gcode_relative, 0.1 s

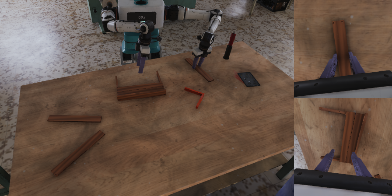R 557 -41 933, 1 -17 -98, 99 10 0, 62. L 353 389 774, -15 -7 -99, -38 93 -1, 41. Base. Camera 1585 -82 1693, -71 6 -70, 8 100 0

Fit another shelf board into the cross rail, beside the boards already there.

T2 G91 G1 X0.0 Y-0.2 Z3.0 A0.1 B-0.1 C0.3 S31.5
